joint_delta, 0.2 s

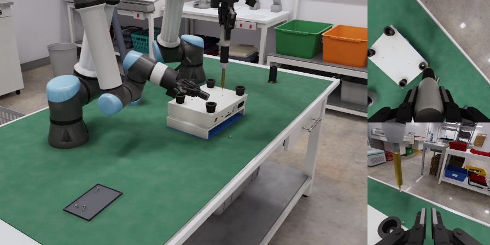R joints 12 17 151 237 83 -11, 483 -161 194, 88 31 -36, 38 -92 13, 8. L joints 36 26 50 76 90 82, 521 -83 402, 0 -1 -100, 71 -70 1, 34. Camera 1165 -1284 704, -51 75 -43, 83 56 1

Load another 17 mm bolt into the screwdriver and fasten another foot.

R399436514369425363501 L475449573522500474490
